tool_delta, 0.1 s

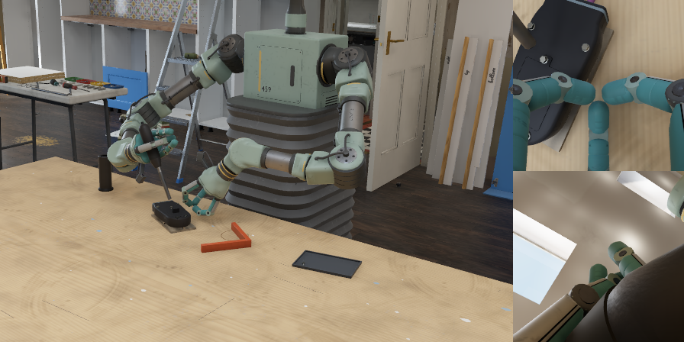R -229 453 1758, 63 -40 -67, 70 -10 71, 26, tips 0 27 134, 12 12 155, -17 10 156. L -164 652 1788, -61 75 25, 22 -14 97, 8, tips 0 12 133, 10 -6 133, -10 -6 133. Base. Camera 689, 1 29 96, 100 -3 0

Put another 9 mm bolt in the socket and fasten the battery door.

R505492508501506505502t506507493i499496500m500497500 L500500500500500500499t500500500i500500500m500500500 B500500500
